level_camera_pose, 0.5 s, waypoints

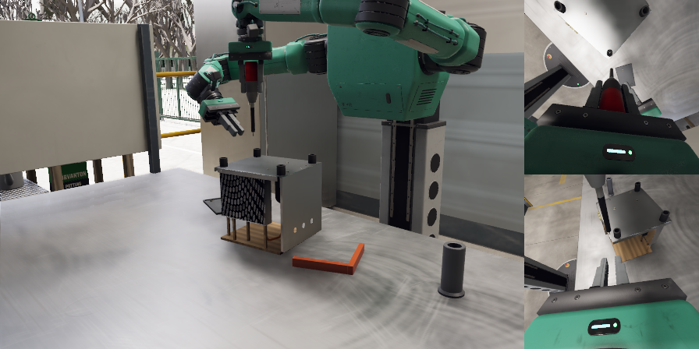R -78 195 1333, 54 58 -61, -75 0 -67, 14. L -30 73 1274, 0 100 0, -100 0 8, 34. Camera 438, -1 24 97, 100 3 0
R481549583554558439425500433014 L493518569500600500400500508034

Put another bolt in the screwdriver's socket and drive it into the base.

R480549584554558439425500433014 L517522536500600500400500508024
